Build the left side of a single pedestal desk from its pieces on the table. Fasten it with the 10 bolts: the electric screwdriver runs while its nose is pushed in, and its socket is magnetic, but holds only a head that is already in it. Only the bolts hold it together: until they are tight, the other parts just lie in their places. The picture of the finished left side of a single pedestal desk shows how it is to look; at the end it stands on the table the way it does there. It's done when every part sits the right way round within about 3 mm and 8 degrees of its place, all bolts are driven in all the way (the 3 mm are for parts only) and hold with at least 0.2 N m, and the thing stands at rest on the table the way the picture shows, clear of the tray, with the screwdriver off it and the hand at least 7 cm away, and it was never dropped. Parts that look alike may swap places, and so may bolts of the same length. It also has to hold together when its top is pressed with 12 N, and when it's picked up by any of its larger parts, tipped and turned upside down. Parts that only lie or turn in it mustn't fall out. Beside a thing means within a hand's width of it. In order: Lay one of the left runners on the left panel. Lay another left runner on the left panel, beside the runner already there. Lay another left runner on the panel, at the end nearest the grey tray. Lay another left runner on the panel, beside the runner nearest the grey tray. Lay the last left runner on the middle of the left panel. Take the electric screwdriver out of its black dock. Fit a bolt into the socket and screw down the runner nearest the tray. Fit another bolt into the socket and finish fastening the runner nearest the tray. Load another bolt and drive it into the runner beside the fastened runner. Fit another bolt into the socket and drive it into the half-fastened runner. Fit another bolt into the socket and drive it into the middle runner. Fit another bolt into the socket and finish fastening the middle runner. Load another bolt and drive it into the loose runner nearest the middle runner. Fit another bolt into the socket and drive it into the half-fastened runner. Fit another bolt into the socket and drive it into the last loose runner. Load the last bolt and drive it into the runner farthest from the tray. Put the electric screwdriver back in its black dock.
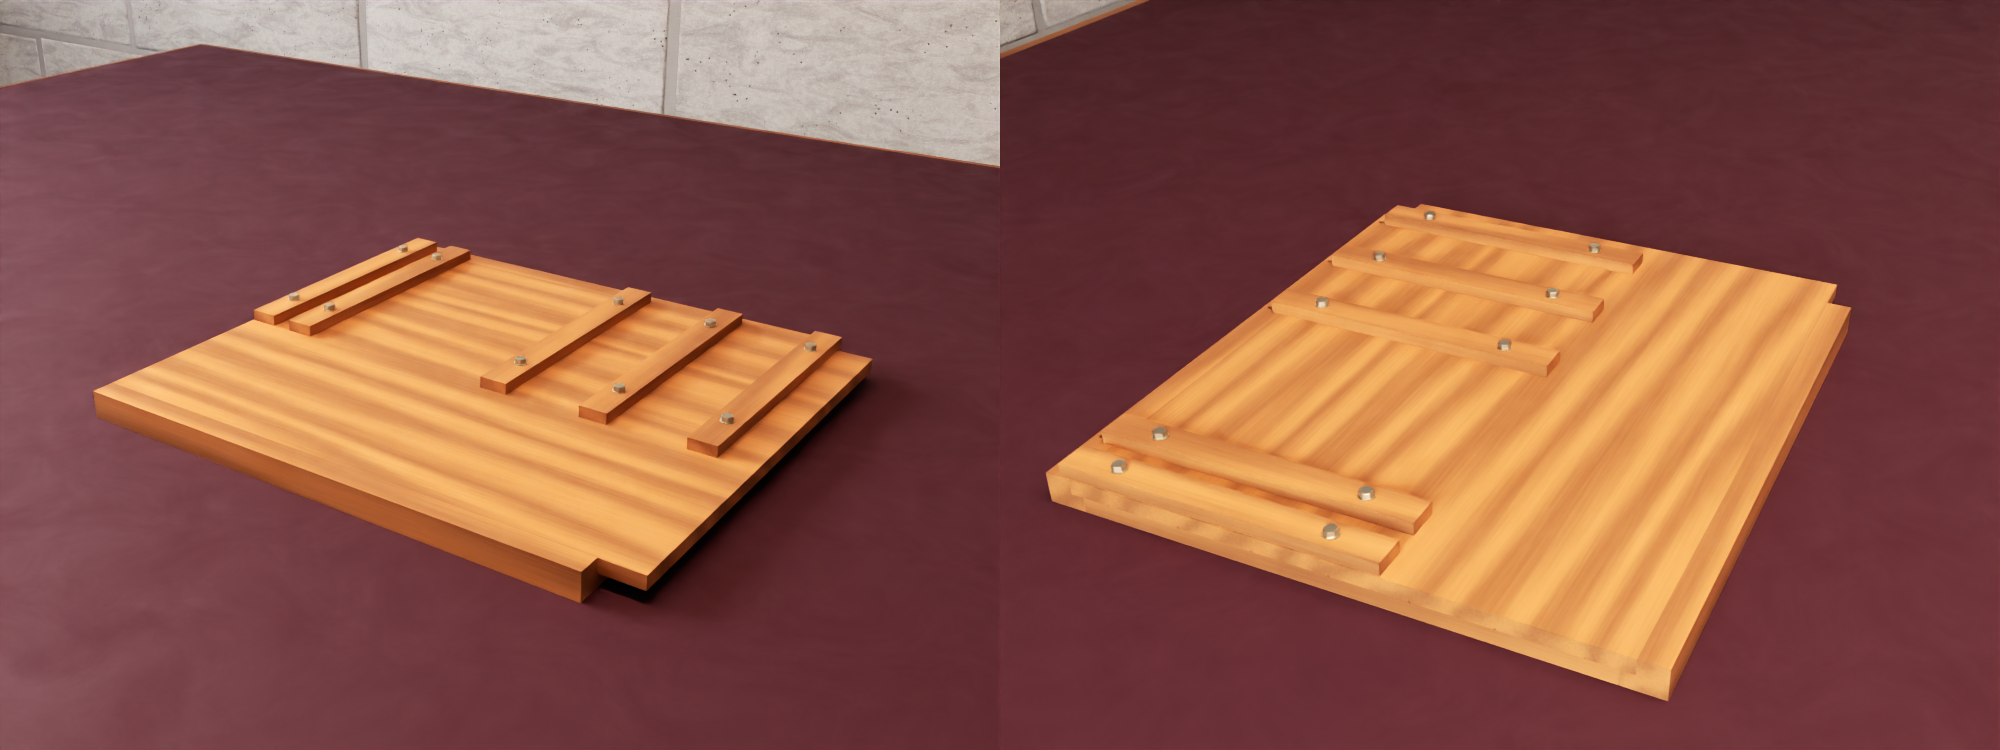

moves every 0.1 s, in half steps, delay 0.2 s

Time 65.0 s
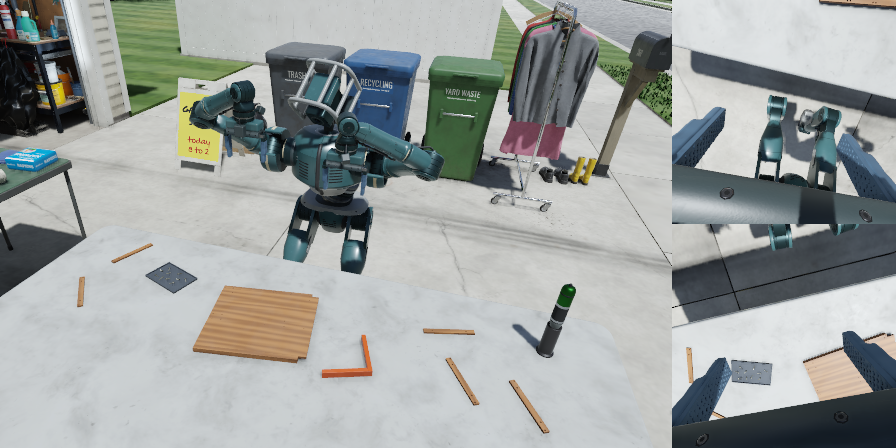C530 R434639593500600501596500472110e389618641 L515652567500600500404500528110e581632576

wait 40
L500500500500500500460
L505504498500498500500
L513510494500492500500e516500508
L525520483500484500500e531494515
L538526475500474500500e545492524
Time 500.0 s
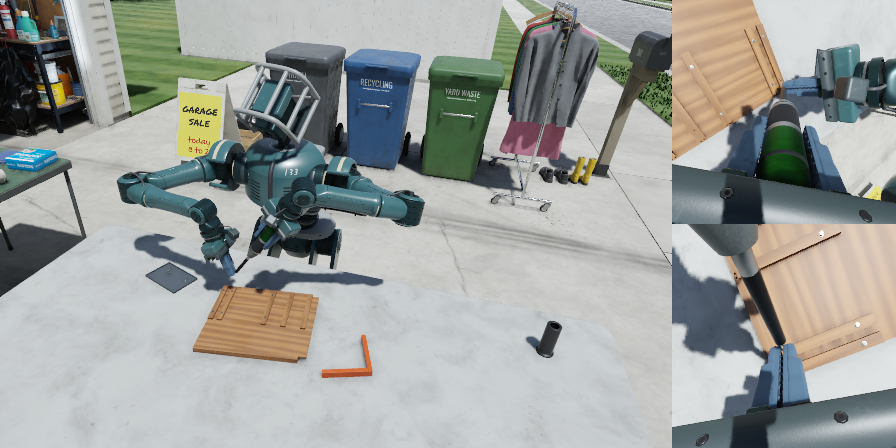C530 R431705524533594491472501404002e349656567 L456670516445582516437447556035e558642522

L497500501542438489500
L500498500542436489500e504482506
R502500501 L500500500542438489500
L500500500542438489500
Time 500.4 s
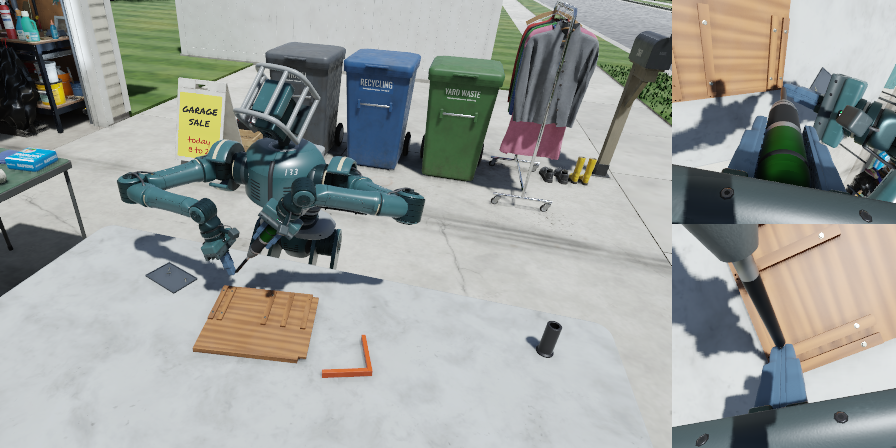C530 R431705524534594491472501404000e349656567 L456670516445582516418444507035e558640523

L500500500542438489500
R500498500 L500498500539442490500
R502498501 L499498502532450492500e504486508
L499498502523464495500
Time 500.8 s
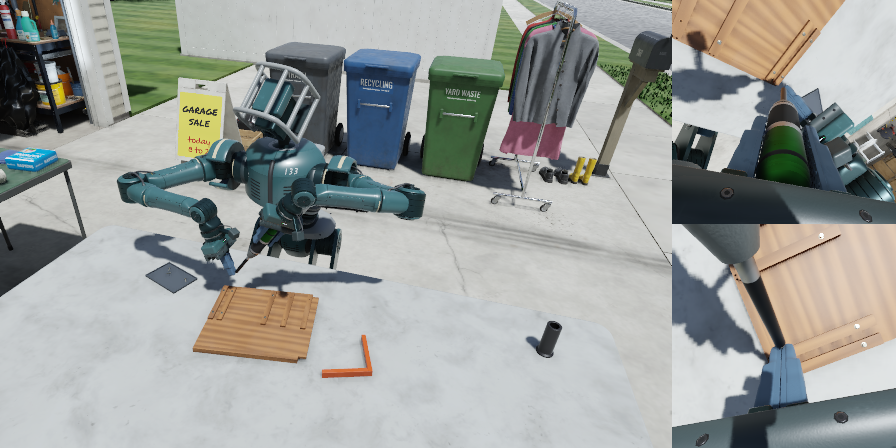C530 R432705524534594491472501404000e349656567 L456670516445582516422457454035e558637523

hold
R501498498
L500500500499500502500
hold
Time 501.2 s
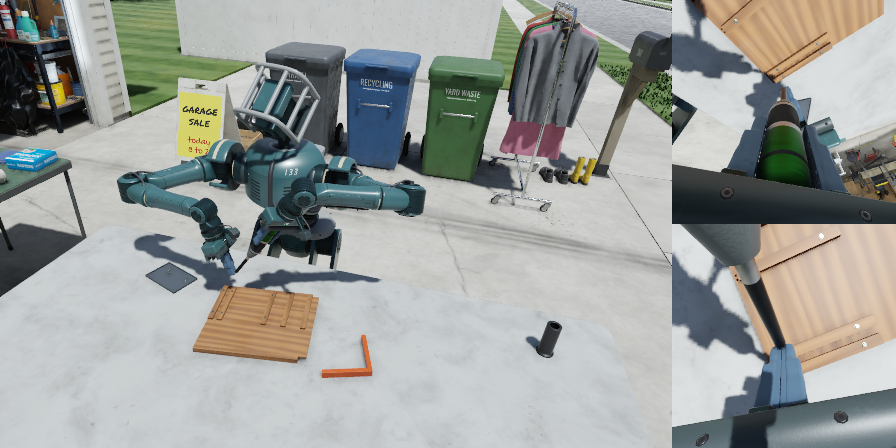C530 R432705524534594490471500404001e349656567 L457670516445582516429465439035e559636524

hold
hold
hold
hold
hold
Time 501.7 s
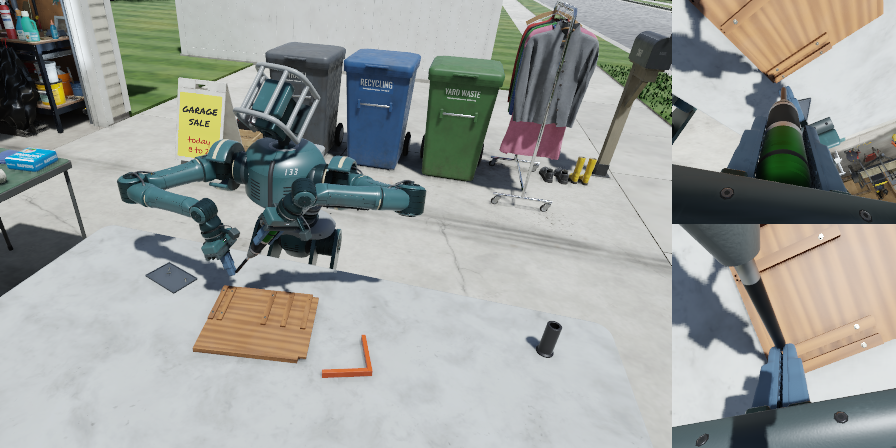C530 R432705524534594490472500404001e349656567 L457670516445582516429465439035e559636524

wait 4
R502500501500500500514
R500500500500500500510
hold
hold
L503494499
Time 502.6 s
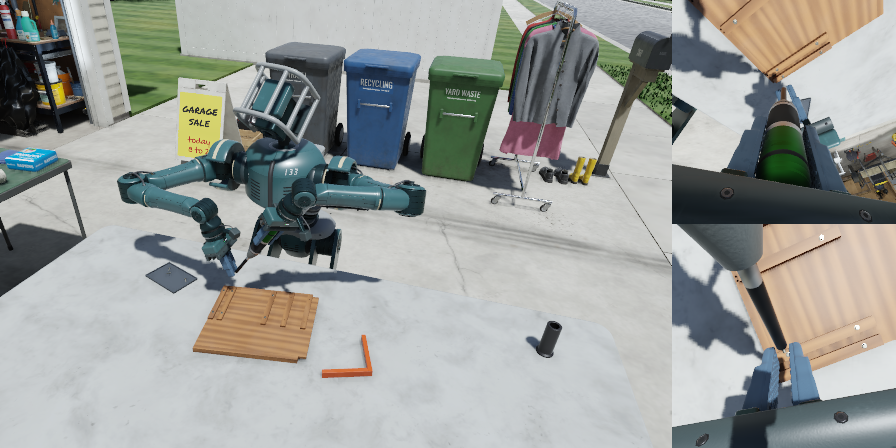C530 R432705524534594490472500404011e349656567 L456671516445582516429465439035e559636524

L505490498
R499498502 L508486494498502499500
R497494501 L515484488495506496500
R498488499 L522484480489512490500
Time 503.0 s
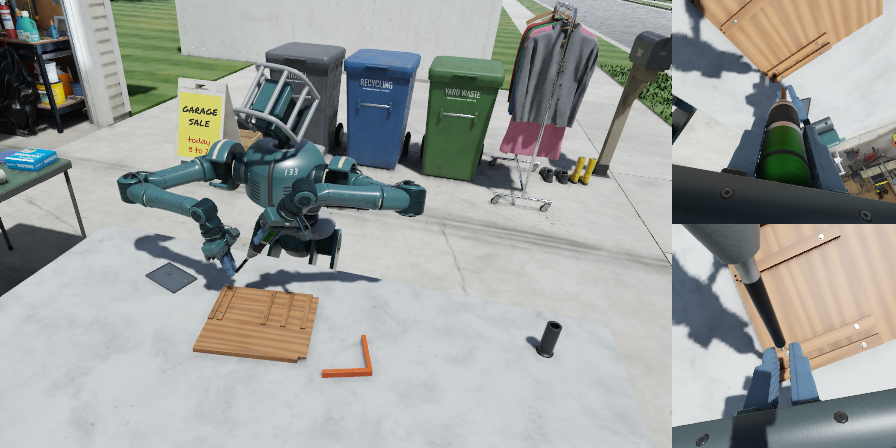C530 R432705524534594490472500404011e349656567 L457670516445582516429465439035e559636524

R501486498499500497500 L526486473485520482500
R514488496498500495500 L531492464479530474500
R530494491499500491500 L535500453473540468500
R552504484496500486488 L538506445471546462500e456470487
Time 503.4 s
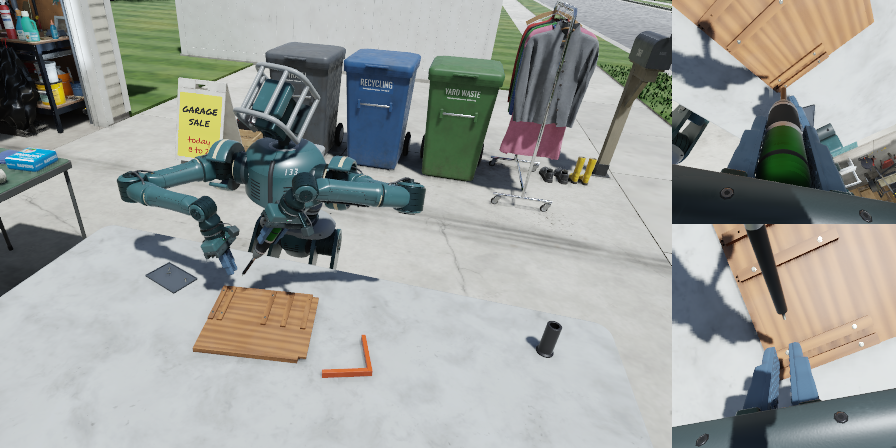C530 R432702524535593490472500404011e349656567 L462667511456589514419468451035e556633523

R573516478494500481500 L538508445473546461500
R587524475493500478500 L535510453478542465500
R593528475493500477500 L530512462484534471500
R594530473491500476500 L520512473492524480500
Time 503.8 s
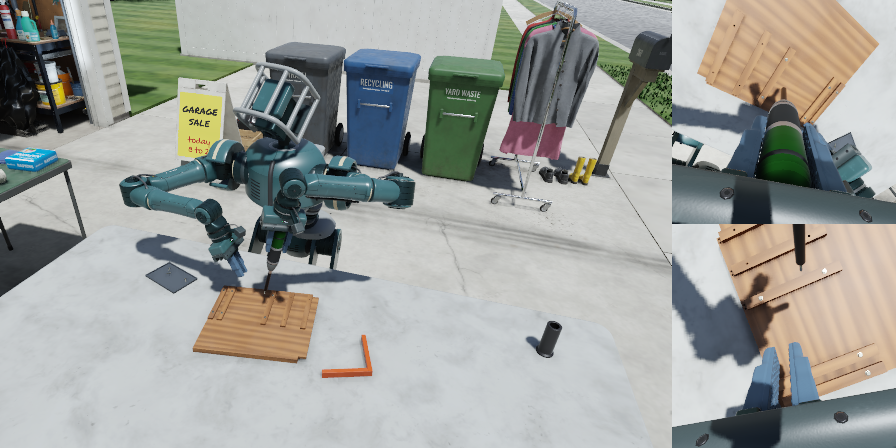C530 R444704520545588487472500404011e355661561 L470668500485599505402486485035e547628521

R598532474492500474500 L512512483496514486500
R593534475491500476500 L507508492496508492500
R580536477493500478500e545542479 L503504497
R560536480495500484500 L500500500
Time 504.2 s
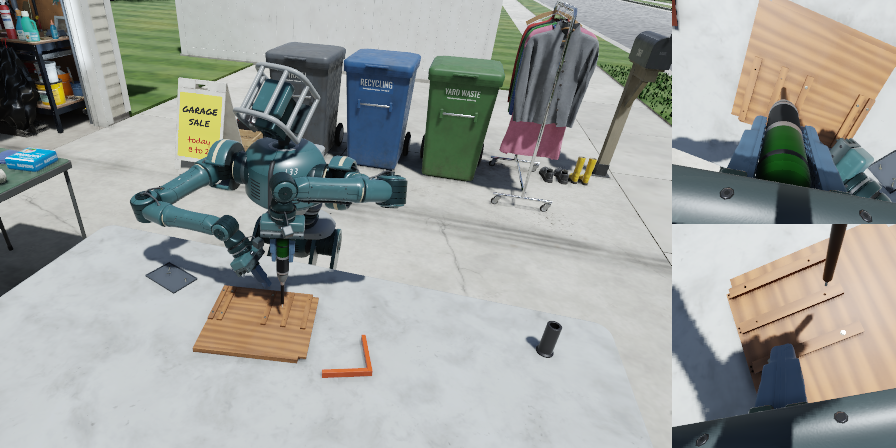C530 R465711515560578483472501404000e365671555 L474671495499600501400499501035e544628519

R539534484496500488500
R522530491
R510528495
R503522499
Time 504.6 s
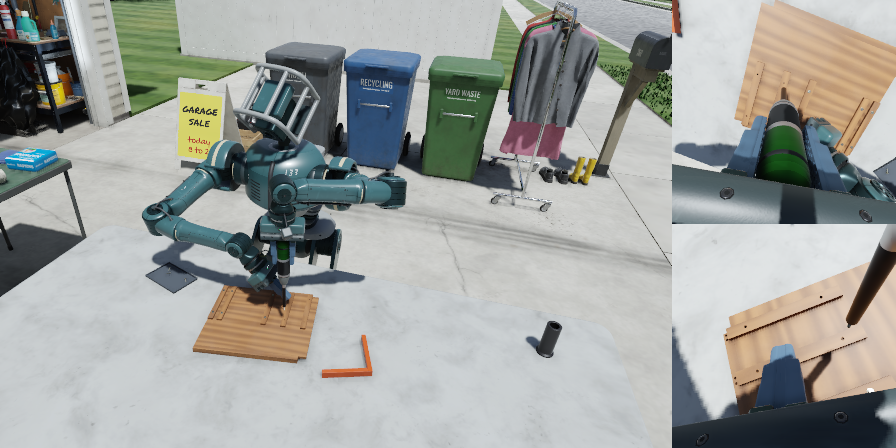C530 R476718511568571481472500404000e372678553 L474672495500600500400500502035e544628519

R498514499
R498508499
hold
hold
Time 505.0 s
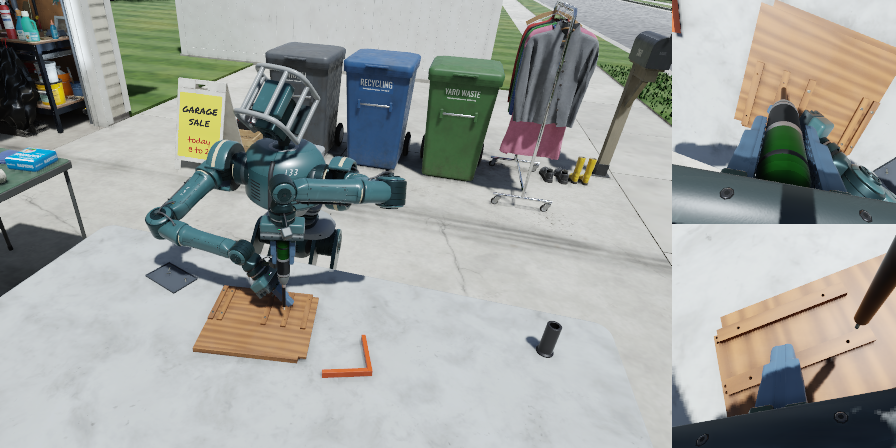C530 R477722510568571481472500404000e372679553 L474671495500600500400500502035e544628519

hold
hold
hold
hold
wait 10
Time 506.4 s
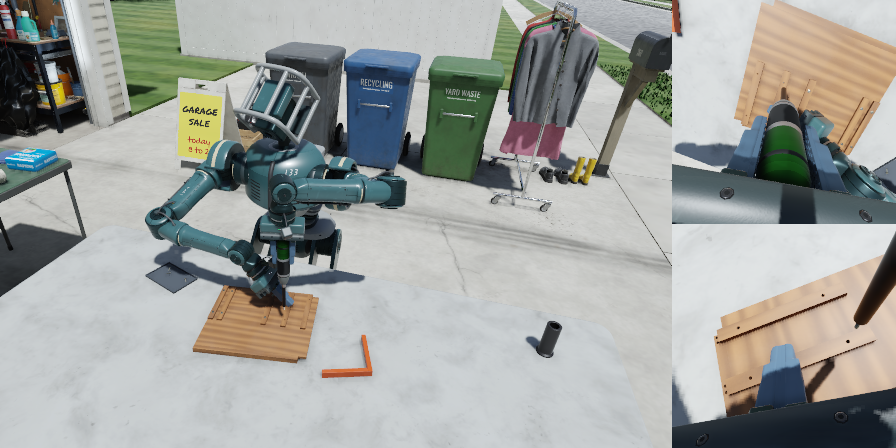C530 R477722510568570480472500404000e372679553 L474672495500600500400500502035e544628519

hold
hold
hold
hold
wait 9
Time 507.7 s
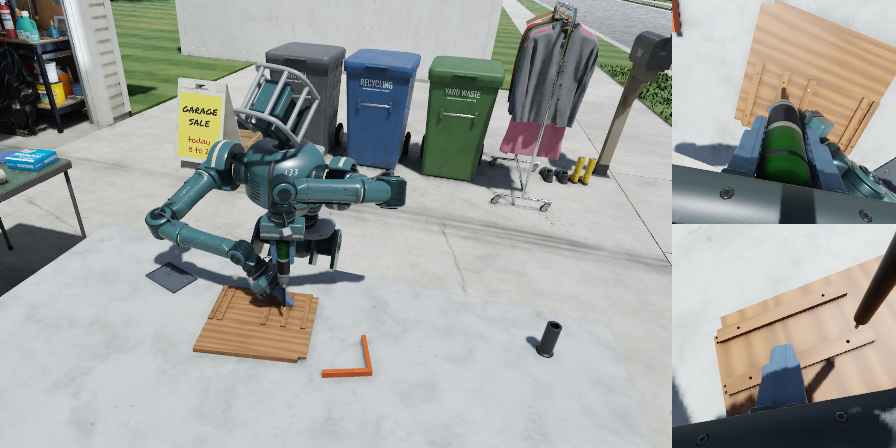C530 R477722510568570480472500404000e372679553 L474672495500600500400500502035e544628519

hold
hold
hold
hold
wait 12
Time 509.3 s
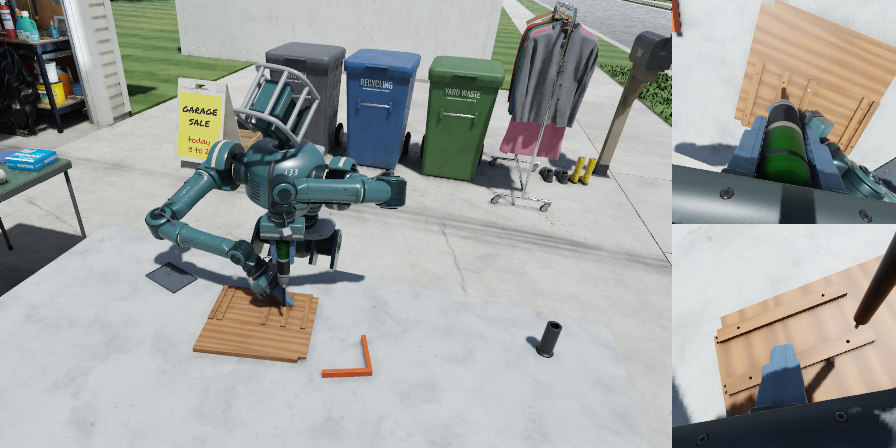C530 R477722510568570480472500404000e372679553 L474672495500600500400500502035e544628519

L500500500
L500508500
L501518498
L501526498
L501528498e501506498
L501524496
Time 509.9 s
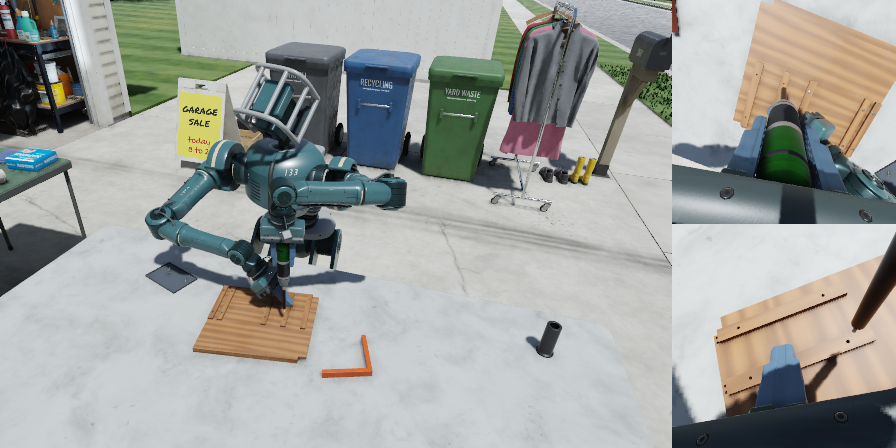C530 R477722510568570480472500404000e372679553 L474675495500600500400500502035e544630519

L501518496
L501512498
L500506500
L500502500
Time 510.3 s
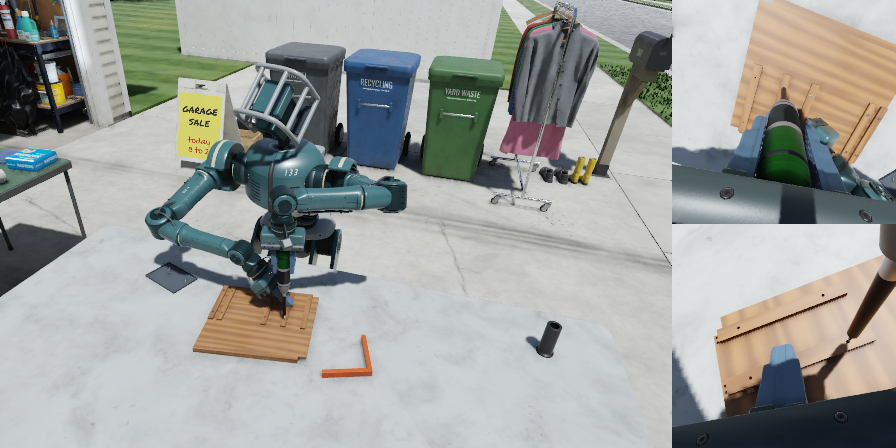C530 R477722510568570480472500404000e372679553 L474680494500600500400500502035e545631519

hold
L500500500
L498500499
L499500497
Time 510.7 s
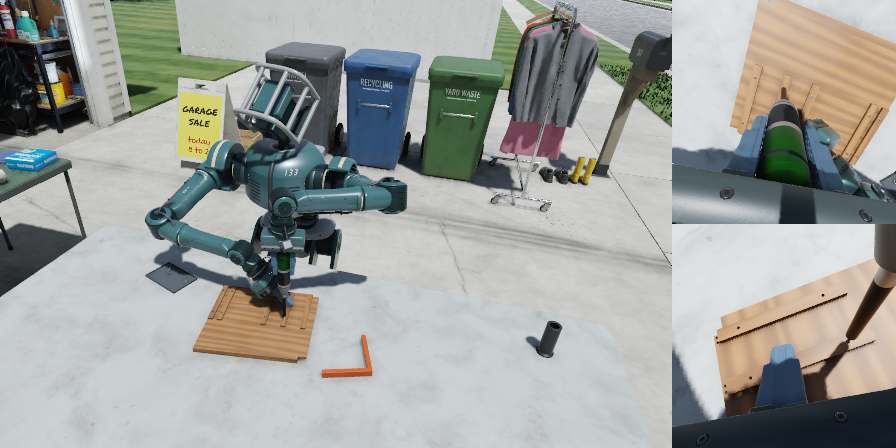C530 R477722510568570480472500404000e372679553 L474680494500600500400500502035e545631519

L501500498
hold
L500500500
hold
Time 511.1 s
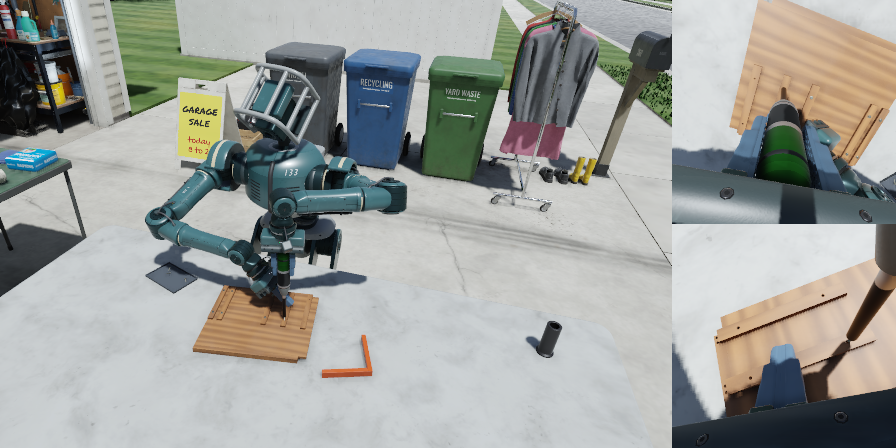C530 R477722510568570480472500404000e372679553 L474681494500600500400500502035e545631518

L498500499
L500502500
hold
hold
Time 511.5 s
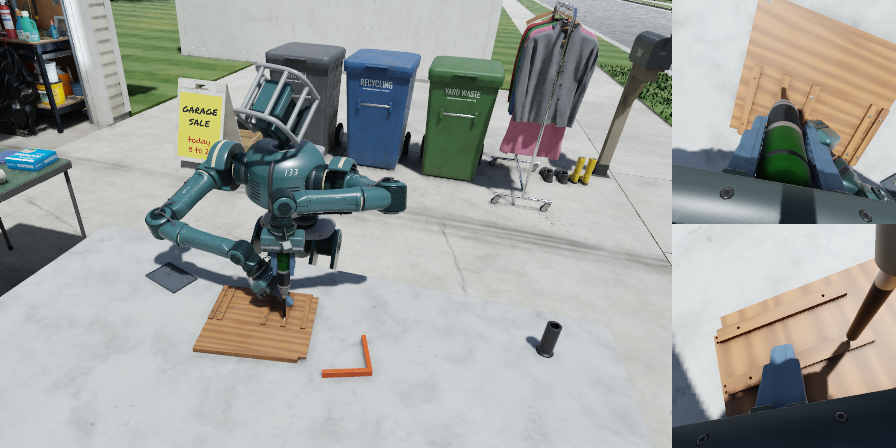C530 R477722510568570480472500404000e372679553 L474681494500600500400500502035e544631518

L501504498
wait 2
L500502500
hold
L500500500
L500496500
hold
L500496500
hold
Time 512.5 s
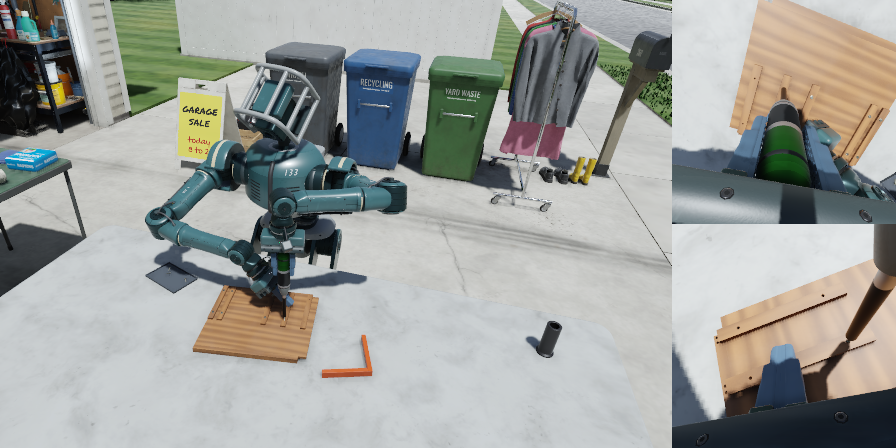C530 R477722510568570480472500404000e372679553 L474681494500600500400500502035e545631518

hold
L500498500
hold
L501500498
L500500500
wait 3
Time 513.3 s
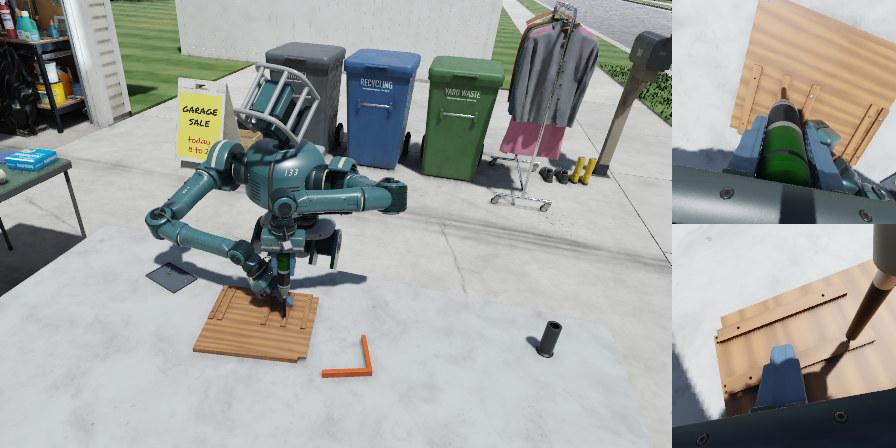C530 R477722510568570480472500404000e372679553 L474681494500600500400500502035e545632518

L500500500
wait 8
L500500500
L500502500
hold
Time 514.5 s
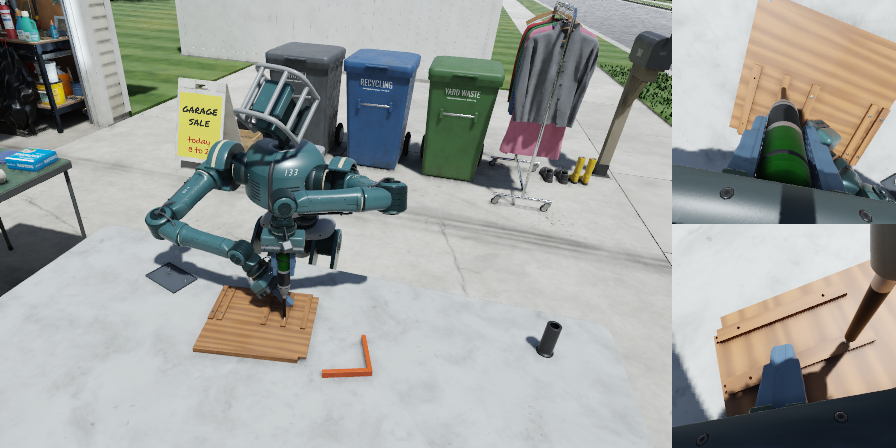C530 R477722510568570480472500404000e372679553 L474681494500600500400500502035e545632518

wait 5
L500500500
hold
L500502500
L500502500
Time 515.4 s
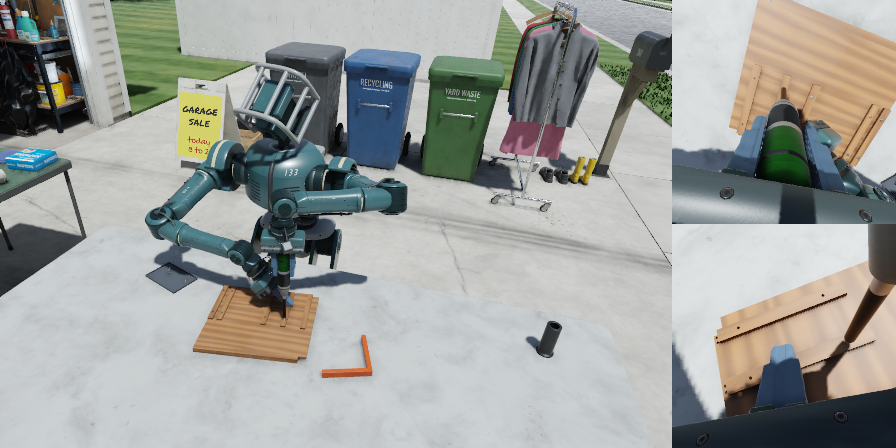C530 R477722510568570480472500404000e372679553 L474682494500600500400500502035e545632518

L500502500
hold
L500500500
L500502500
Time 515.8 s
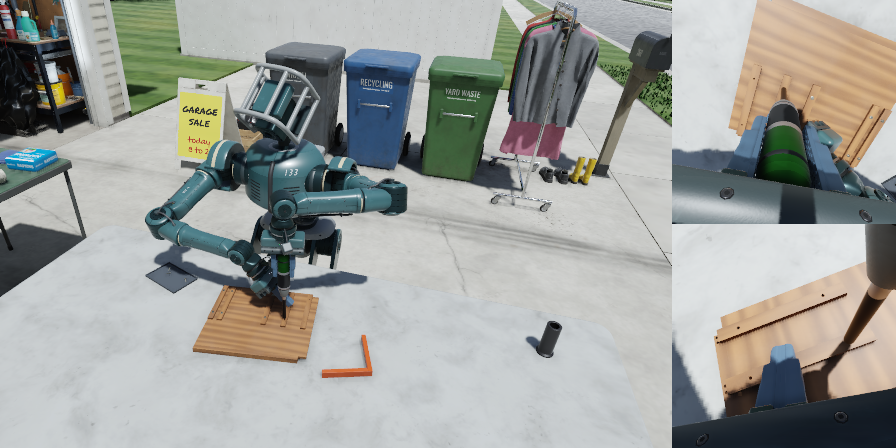C530 R477722510568570480472500404000e372679553 L474682494500600500400500502035e545632518

L500504500
L502504501
L502508501503500499500
L501510498
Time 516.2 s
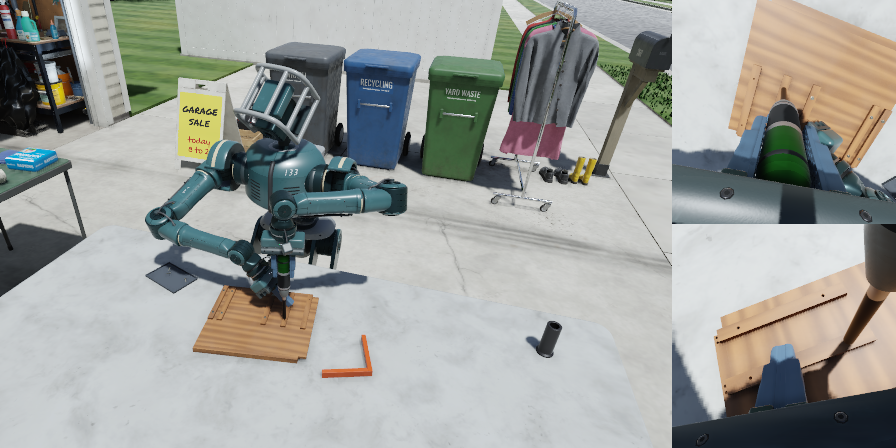C530 R477722510568570480472500404000e372679553 L474683494500600500400500502035e545632518

hold
hold
L502508501
hold
